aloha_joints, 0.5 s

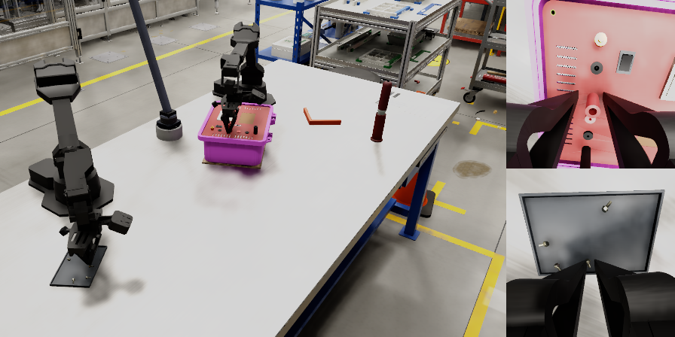R joints -34 8 120 0 52 -68, 339 -656 26, 0 0 -100, -56 83 1, 9. L joints 64 36 57 0 86 94, 290 -5 119, 1 -2 -100, -49 87 -2, 29. Camera 1162 -1195 852, -47 72 -52, 83 56 3
[1.121, 0.623, 0.995, -0.001, 1.500, 1.636, 0.44, -0.588, 0.144, 2.099, 0.000, 0.905, -1.185, 0.14]

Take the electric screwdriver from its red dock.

[1.120, 0.627, 0.985, -0.001, 1.524, 1.636, 0.45, -0.589, 0.145, 2.100, 0.000, 0.904, -1.186, 0.15]
